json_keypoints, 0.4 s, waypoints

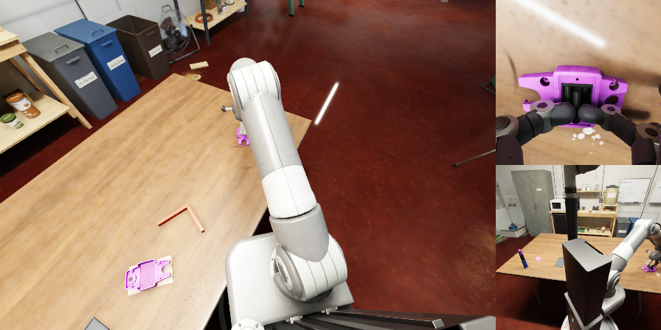R 730 12 32, -3 -7 -100, 96 -29 -1, 2, tips 0 -16 158, 30 105 171, 0 10 160, -30 105 171. Base. Camera 10 143 778, 56 -11 -82, -19 -98 0
{"arm": {"points": [733.2, 20.8, 151.1, 719.2, 15.0, 31.6, 740.3, 8.7, 31.5], "thumb": [0.0, -15.6, 157.6], "index": [30.3, 105.5, 171.3], "middle": [0.0, 9.8, 159.9], "ring": [-30.3, 104.9, 170.6]}, "base": [0.0, 0.0, 0.000]}

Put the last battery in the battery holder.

{"arm": {"points": [733.4, 23.0, 148.0, 720.3, 16.9, 28.4, 739.5, 11.2, 28.3], "thumb": [0.0, -13.1, 156.4], "index": [30.3, 105.4, 171.3], "middle": [0.0, 6.2, 157.6], "ring": [-30.3, 105.0, 170.5]}}
